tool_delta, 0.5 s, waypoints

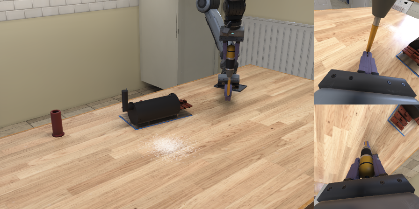R 303 395 1493, 4 99 12, -96 0 26, 36. L 306 581 1506, -16 43 -89, -98 0 17, 2. Base. Camera 647, 0 38 93, 100 1 0

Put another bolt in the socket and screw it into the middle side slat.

R499497500500501500464 L501500500500500500498 B500500500
